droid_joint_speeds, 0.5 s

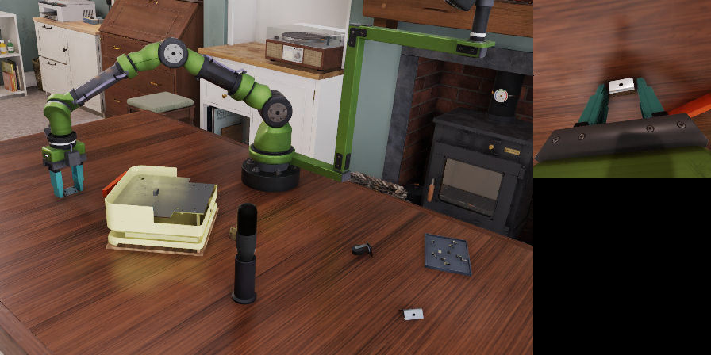R joints 38 56 8 64 -27 70 -142, 460 -306 773, -1 0 -100, -100 -6 1, 48. Camera 1057 870 1362, -70 -59 -40, -66 75 5

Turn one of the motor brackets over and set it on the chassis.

[0.00, -0.03, 0.00, 0.00, -0.01, 0.04, -0.02, 0.72]
